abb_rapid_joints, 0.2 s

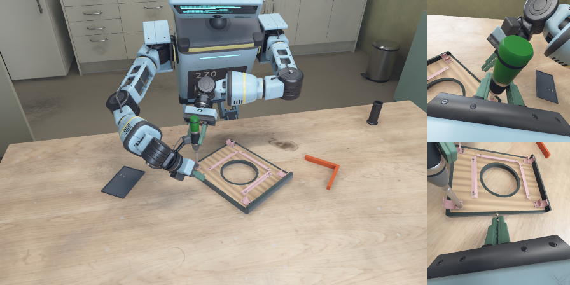R joints 100 31 -67 60 110 -83 68, 617 -160 73, -15 65 -74, 74 57 36, 2. L joints 113 -1 -92 102 -154 80 -97, 522 -161 159, 76 -35 -55, -42 -91 -1, 31. Torso joints 354. Base. Camera 1480 -264 876, -79 14 -60, 18 98 -1
T_ROB_R: MoveAbsJ [100.1,31.1,-66.5,60.1,109.8,-83.0,68.0], vmax, fine, tool0;
T_ROB_R: g_MoveTo 1.6;
T_ROB_L: MoveAbsJ [113.3,-0.9,-92.1,101.6,-153.7,79.8,-96.6], vmax, fine, tool0;
T_ROB_L: g_MoveTo 30.9;
Set_torso [354.3];
Set_base [0.0,0.0,0.0];

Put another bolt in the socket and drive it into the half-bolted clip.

T_ROB_R: MoveAbsJ [99.9,27.8,-66.5,56.2,112.1,-81.7,85.1], vmax, fine, tool0;
T_ROB_R: g_MoveTo 0.2;
T_ROB_L: MoveAbsJ [113.3,-0.9,-92.1,101.6,-153.6,79.6,-96.6], vmax, fine, tool0;
T_ROB_L: g_MoveTo 0.0;
Set_base [-0.1,-0.1,0.0];
